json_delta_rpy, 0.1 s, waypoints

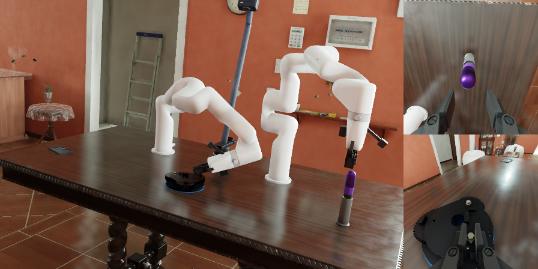R 373 64 68, 45 -80 -39, -87 -49 -1, 13. L 384 682 252, 0 -1 -100, 100 3 0, 52. Camera 1949 877 649, -86 -45 -23, -48 88 9

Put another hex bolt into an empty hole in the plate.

{"right": {"position": {"x": 0.9, "y": -0.3, "z": -3.2}, "rotation": {"roll": -0.1, "pitch": 0.0, "yaw": -0.2}, "grip": 0.00}, "left": {"position": {"x": 0.7, "y": 0.3, "z": 1.0}, "rotation": {"roll": 0.2, "pitch": -0.3, "yaw": -0.5}}}
